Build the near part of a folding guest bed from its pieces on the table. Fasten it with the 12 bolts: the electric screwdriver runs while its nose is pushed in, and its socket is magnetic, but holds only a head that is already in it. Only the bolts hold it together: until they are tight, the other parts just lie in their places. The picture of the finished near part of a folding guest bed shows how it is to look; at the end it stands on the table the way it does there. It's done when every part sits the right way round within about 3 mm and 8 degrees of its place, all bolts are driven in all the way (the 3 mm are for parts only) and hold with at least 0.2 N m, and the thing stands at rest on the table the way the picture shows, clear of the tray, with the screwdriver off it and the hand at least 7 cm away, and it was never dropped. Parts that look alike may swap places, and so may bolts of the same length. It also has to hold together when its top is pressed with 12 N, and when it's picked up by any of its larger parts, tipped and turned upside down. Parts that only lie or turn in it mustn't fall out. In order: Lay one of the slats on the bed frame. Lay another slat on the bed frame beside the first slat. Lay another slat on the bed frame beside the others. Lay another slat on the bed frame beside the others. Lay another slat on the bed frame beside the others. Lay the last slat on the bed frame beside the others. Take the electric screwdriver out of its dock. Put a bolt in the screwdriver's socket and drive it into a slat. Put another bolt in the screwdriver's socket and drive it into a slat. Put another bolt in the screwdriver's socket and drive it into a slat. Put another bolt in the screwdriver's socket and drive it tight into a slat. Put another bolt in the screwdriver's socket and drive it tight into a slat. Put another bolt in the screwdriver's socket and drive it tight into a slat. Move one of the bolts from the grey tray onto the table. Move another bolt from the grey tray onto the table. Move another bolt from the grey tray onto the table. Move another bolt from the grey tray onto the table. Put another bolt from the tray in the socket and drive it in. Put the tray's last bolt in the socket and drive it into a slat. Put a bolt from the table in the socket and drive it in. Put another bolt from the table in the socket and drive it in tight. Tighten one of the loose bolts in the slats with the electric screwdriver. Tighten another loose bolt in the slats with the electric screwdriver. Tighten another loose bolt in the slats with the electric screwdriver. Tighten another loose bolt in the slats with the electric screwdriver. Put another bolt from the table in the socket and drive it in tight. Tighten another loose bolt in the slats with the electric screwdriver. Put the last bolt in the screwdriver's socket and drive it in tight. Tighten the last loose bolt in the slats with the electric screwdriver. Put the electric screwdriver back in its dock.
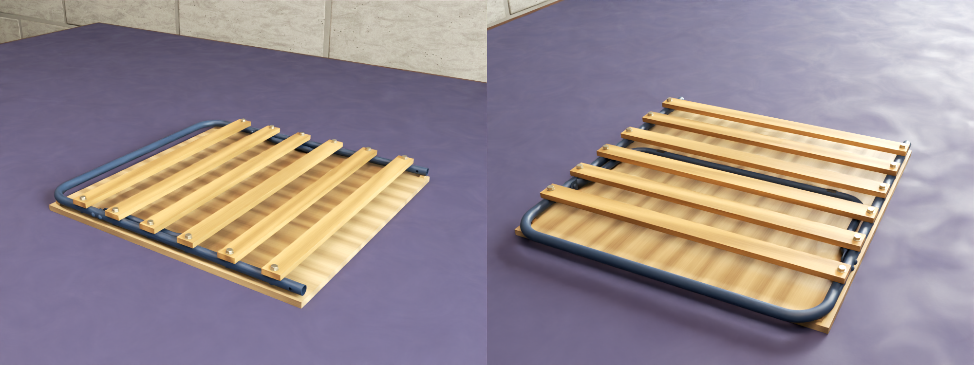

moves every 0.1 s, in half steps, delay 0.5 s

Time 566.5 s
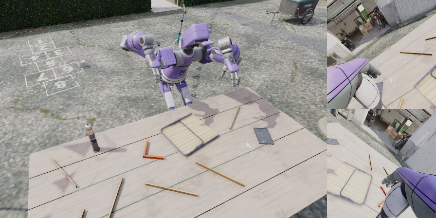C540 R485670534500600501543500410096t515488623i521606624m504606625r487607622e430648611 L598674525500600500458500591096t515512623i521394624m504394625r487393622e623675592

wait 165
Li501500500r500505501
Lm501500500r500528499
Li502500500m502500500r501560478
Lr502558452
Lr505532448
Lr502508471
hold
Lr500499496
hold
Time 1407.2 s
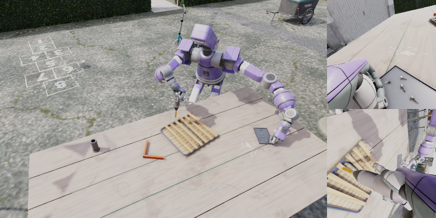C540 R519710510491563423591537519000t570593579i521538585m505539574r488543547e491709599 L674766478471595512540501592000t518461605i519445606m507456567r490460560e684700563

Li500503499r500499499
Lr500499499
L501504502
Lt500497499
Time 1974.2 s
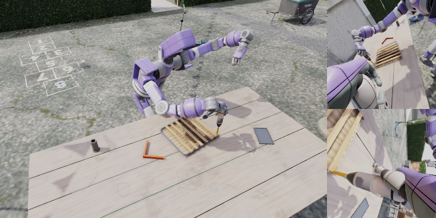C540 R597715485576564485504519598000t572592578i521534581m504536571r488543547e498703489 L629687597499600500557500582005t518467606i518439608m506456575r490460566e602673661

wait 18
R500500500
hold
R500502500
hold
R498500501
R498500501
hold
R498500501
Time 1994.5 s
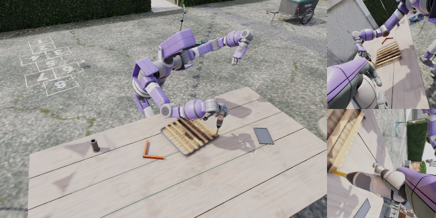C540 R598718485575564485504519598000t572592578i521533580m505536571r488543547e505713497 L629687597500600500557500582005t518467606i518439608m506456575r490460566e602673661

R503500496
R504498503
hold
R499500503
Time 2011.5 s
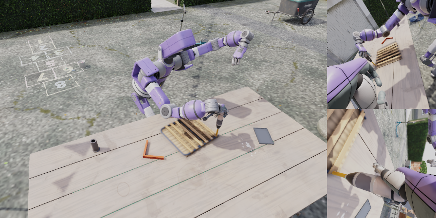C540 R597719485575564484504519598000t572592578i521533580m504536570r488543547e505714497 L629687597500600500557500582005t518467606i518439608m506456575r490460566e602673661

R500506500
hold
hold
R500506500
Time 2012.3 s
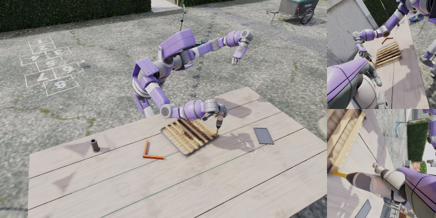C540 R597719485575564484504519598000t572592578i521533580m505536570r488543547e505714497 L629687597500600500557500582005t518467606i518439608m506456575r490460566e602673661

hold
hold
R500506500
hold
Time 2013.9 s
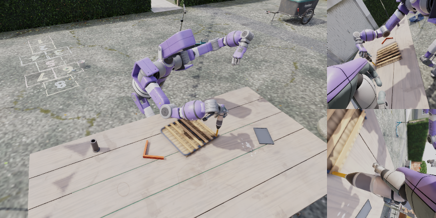C540 R597720485575564485503519598000t572592578i521534580m504536571r488543547e505714497 L629687597500600500557500582005t518467606i518439608m506456575r490460566e602673661

hold
hold
hold
hold
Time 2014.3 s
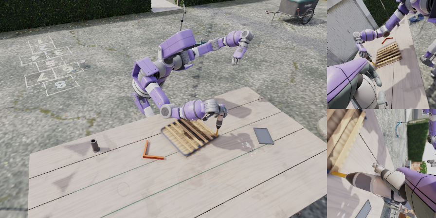C540 R597720485575564485504519598000t572592578i521533580m504536570r488543547e505714497 L629687597500600500557500582005t518467606i518439608m506456575r490460566e602673661

R501504502
R500498500
R494496492505500496500
R488496479514500491500
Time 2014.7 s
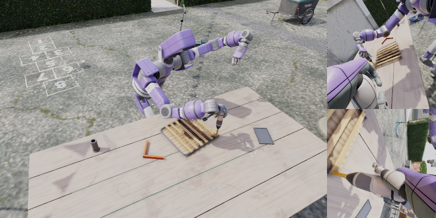C540 R597720485575564484504519598000t572592578i521533580m504536570r488543547e505714497 L629687597500600500557500582005t518467606i518439608m506456575r490460566e602673661

R479498466524500484500
R473500457529500482500
R469504453530500479500
R471508454532500478500
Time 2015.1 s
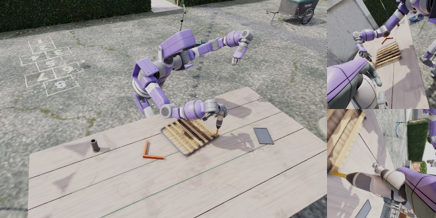C540 R597719485576564485504518598000t572592578i521533580m504536570r488543547e504714497 L629687597499600500557501582005t518467606i518439608m506456575r490460566e602673661

R475508461527500483500
R482504471521500488500
R492492488508500494500
R504476505496500502500
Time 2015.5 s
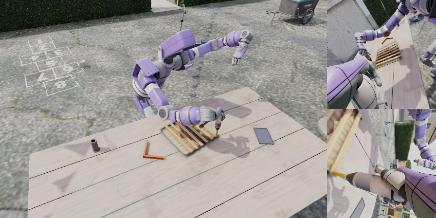C540 R592719477583555497505498600000t572592578i521533580m504536570r488543547e501716496 L629687597500600500557501582005t518467606i518439608m506456575r490460566e602673661

R517462527481500511500e504484494
R529454546468500522500
R533460555463502524500
R534468557465500523500
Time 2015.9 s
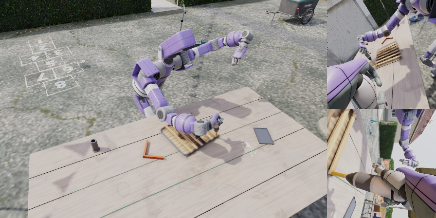C540 R588719471588547505504483598000t572592578i521533580m504536570r488543547e499717495 L629687597499600500557500582005t518467606i518439608m506456575r490460566e602673661

R526480545472500520500
R516486530480500514500
R507494514490500507500
hold
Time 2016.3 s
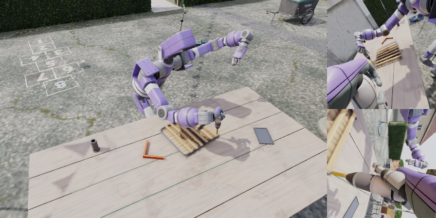C540 R593712479582557494505504600000t572592578i521533580m504536570r488543547e502712494 L629687597499600500557500582005t518467606i518439608m506456575r490460566e602673661

R500498500
hold
hold
hold
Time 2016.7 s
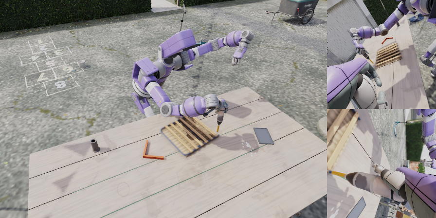C540 R597709485576563484504519598000t572592578i521533580m505536571r488543547e506708495 L629687597499600500557500582005t518467606i518439608m506456575r490460566e602673661

hold
hold
hold
hold
hold
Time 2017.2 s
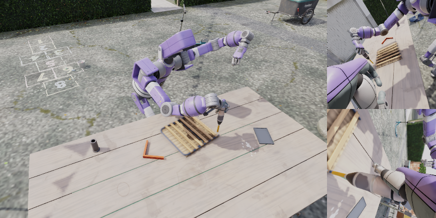C540 R597709485576563484504519598000t572592578i521533580m505536571r488543547e506708495 L629687597499600500557500582005t518467606i518439608m506456575r490460566e602673661

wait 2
R498488501
R497464504499498503500
R494438510499496503500
R489422519501494502500
R482420528501492502500e505456491
R474420539501488502500e496454486
R466434549501482502500
R457448563501478502500
R450470572501474502500e486502493
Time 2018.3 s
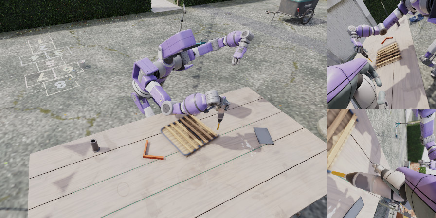C540 R596701487576564485502520598000t572592578i521533580m505536571r488543547e508702494 L629687597499600500557500582005t518467606i518439608m506456575r490460566e602673661

R448490576501472502500e474510488
R447506579501470502500
R447518579501470502500e473524491
R448526578504472503500
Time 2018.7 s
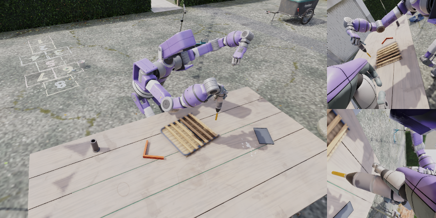C540 R590686496577564494492520598000t572592578i521533580m505536571r488543547e507696492 L629687597500600500557501582005t518467606i518439608m506456575r490460566e602673661

R447534579502472504500e478536500
R448538576502472504500
R449542575501472502500
R451548574501472502500
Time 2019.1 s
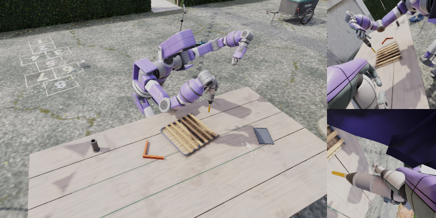C540 R580684513577564508473520594000t572592578i521533580m505536571r488543547e502699490 L629687597499600500557500582005t518467606i518439608m506456575r490460566e602673661

R455552572502472504500
R458556569502474504500
R462560560501478502500
R466558549501482502500
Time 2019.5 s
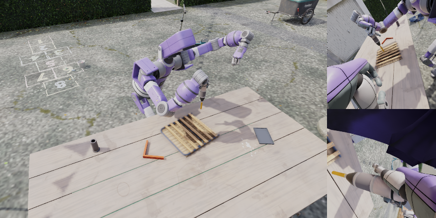C540 R569691530573564523456519587000t572592578i521533580m504536571r488543547e498708491 L629687597499600500557501582005t518467606i518439608m506456575r490460566e602672662

R474554539501486502500
R483540526501490502500
hold
hold
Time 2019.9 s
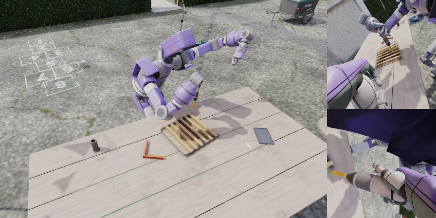C540 R559703545568564536440519578000t572592578i521533580m504536571r488543547e496718495 L629687597499600500557501582005t518467606i518439608m506456575r490460566e602672662

R500498500
hold
hold
R499498498498500501500
